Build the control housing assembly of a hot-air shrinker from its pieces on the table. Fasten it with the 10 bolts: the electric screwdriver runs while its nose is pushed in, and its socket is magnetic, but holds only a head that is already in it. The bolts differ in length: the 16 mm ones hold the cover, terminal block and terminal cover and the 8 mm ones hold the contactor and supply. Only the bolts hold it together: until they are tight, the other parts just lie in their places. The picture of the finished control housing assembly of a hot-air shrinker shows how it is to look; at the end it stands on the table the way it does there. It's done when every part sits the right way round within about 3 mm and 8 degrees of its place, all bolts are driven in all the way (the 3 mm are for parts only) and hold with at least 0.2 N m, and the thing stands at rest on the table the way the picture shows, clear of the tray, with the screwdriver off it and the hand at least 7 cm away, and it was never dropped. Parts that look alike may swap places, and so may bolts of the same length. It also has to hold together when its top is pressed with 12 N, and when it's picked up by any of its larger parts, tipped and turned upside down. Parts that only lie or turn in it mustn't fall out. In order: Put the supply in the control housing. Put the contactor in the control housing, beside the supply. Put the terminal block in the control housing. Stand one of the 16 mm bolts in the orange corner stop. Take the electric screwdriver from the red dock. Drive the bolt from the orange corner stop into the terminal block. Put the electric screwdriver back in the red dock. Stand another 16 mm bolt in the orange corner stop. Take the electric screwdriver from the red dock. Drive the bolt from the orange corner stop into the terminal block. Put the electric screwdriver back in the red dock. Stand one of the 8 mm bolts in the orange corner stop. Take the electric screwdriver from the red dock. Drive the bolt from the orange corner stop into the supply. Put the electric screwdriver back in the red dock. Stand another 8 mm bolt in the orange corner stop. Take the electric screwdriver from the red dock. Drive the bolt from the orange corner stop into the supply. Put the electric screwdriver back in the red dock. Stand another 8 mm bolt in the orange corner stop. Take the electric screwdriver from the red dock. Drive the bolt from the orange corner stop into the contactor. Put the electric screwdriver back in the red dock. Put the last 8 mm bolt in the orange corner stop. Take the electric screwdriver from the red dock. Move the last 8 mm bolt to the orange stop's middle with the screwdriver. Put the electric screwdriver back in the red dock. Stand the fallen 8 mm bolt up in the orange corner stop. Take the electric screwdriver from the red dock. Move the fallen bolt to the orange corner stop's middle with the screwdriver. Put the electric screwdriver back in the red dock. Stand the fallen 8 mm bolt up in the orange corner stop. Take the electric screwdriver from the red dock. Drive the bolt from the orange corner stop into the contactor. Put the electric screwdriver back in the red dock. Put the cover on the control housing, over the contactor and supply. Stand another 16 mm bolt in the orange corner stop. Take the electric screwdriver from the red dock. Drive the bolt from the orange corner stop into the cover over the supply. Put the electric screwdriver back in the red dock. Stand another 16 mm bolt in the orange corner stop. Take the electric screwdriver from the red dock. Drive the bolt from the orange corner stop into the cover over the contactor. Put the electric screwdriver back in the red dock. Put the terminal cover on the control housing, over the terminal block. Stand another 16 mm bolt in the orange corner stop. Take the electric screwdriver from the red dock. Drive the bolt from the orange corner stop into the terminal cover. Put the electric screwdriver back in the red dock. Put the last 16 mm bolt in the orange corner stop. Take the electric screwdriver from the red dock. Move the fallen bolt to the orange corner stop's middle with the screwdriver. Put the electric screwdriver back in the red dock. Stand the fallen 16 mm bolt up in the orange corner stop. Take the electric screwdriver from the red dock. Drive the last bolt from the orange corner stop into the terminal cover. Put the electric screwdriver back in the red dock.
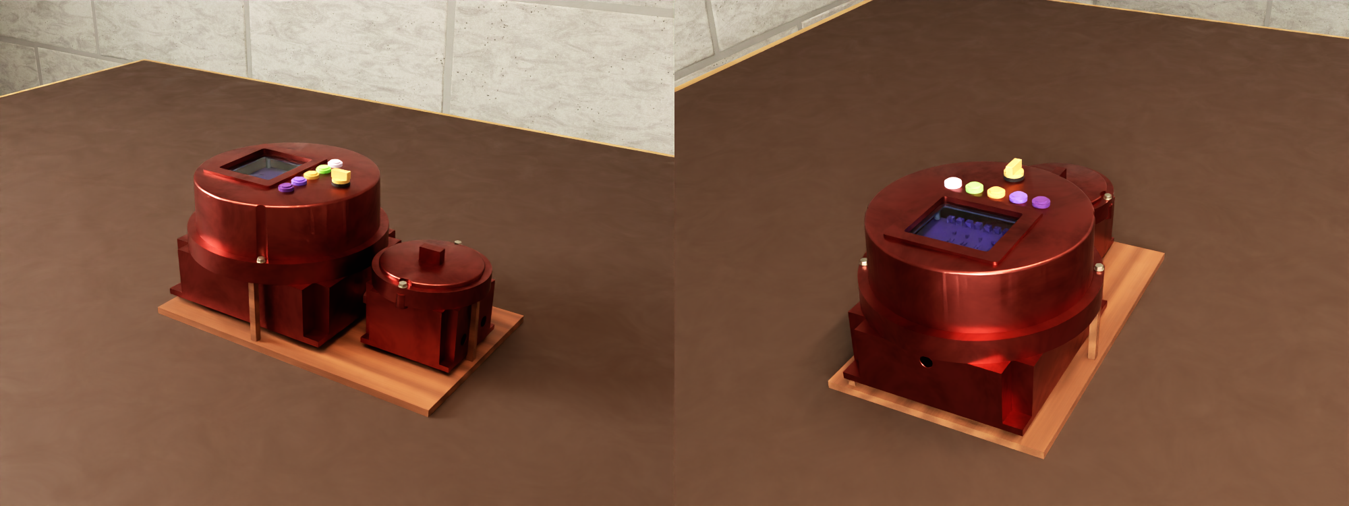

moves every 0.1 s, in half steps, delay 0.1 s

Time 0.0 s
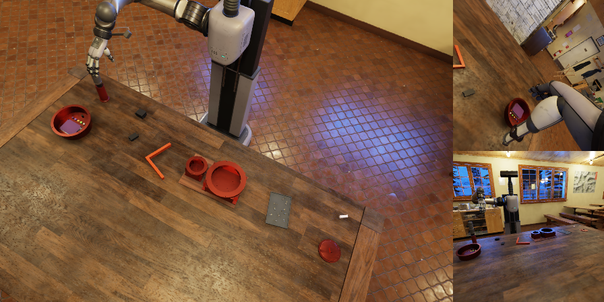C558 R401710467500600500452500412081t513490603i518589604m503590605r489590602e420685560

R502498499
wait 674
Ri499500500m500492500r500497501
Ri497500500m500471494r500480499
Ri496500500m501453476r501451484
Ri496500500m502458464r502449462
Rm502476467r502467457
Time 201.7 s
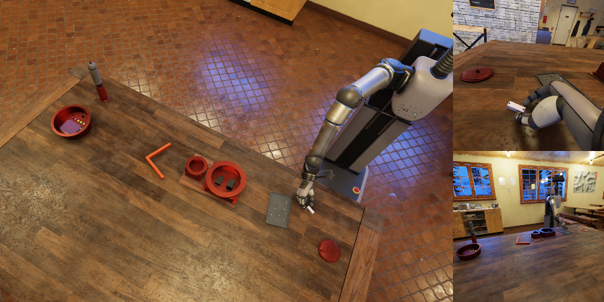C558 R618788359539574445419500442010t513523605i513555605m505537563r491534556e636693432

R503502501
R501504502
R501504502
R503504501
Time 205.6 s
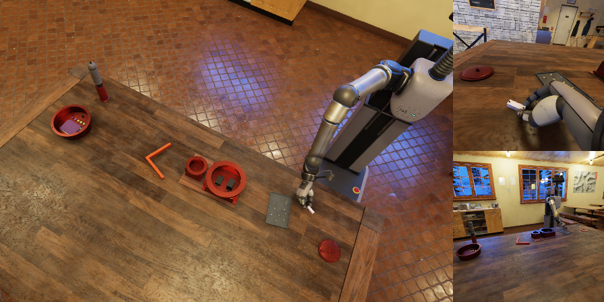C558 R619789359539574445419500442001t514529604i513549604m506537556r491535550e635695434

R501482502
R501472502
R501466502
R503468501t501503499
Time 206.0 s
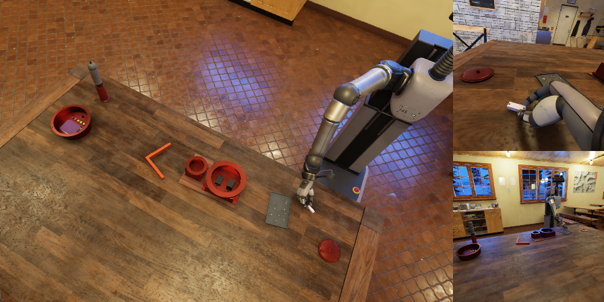C558 R618786360539574445419500442001t512530604i513549604m506537556r491535550e634693434

R502474499
R502484499
hold
hold
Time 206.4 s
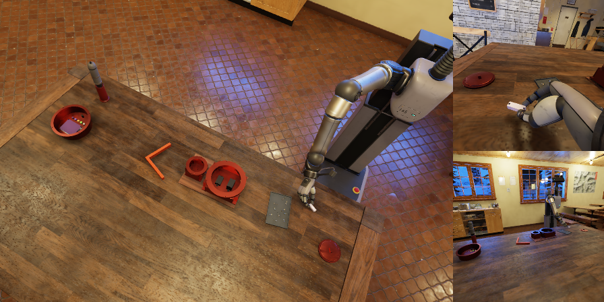C558 R618782359539574445419500442001t513529604i513549604m506537556r491535550e634689436

hold
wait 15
Rt501503499
hold
Rt501503500
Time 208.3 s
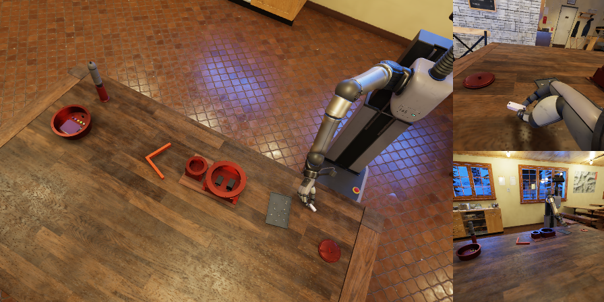C558 R618782359539574445419500442001t513529604i513549604m506537556r491535550e634689436

hold
hold
hold
hold
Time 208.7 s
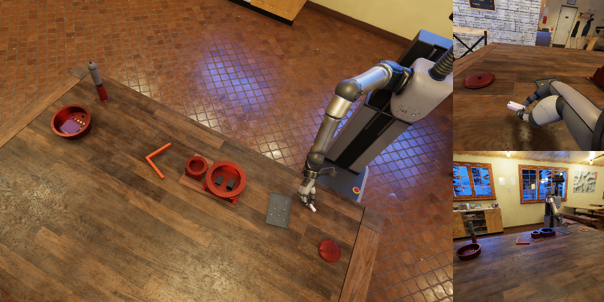C558 R618782359539574445419500442001t513529604i513549604m506537556r491535550e634689436

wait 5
Rt501504499
R503488501
R502472499
R500446500
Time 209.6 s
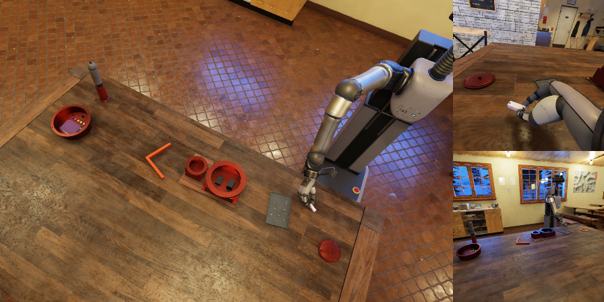C558 R618781359539574445419500442001t514530604i513549604m506537556r491535550e634689436

R502422499
R502406499
R502402499t500503499
R502416499
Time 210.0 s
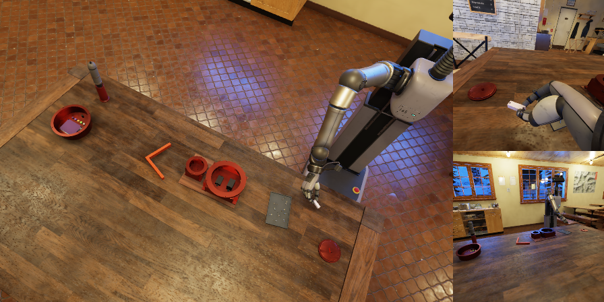C558 R618767359539574445418500442001t514530604i513549604m506537556r491535550e635679439

R503434501
R503460501
R503480501
hold
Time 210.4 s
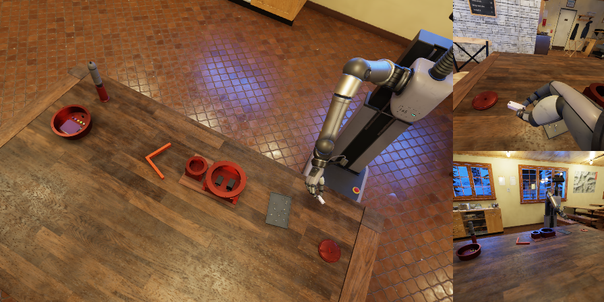C558 R618757359539574445419500442001t514529604i513549604m506537556r491535550e636671444

hold
R503498501
Rt500504499
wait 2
B503495500
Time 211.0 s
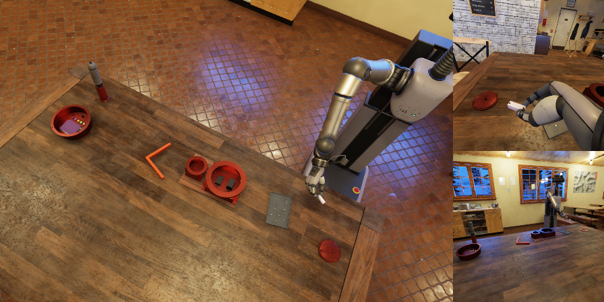C558 R618757359539574445419500442001t514530604i513549604m506537556r491535550e636671444

B508487500
B514478500
R494502499500500500500 B519470500
B524462500
